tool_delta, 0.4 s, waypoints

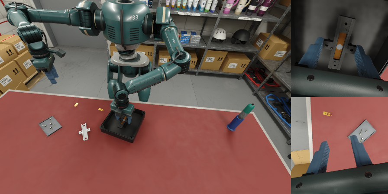R -424 420 523, 1 100 0, 27 0 -96, 40. L -87 609 426, 1 100 -1, 94 -1 -34, 58. Base. Camera 677, 4 71 70, 100 -5 0

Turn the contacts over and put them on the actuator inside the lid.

L499500514500500500490 B500500500
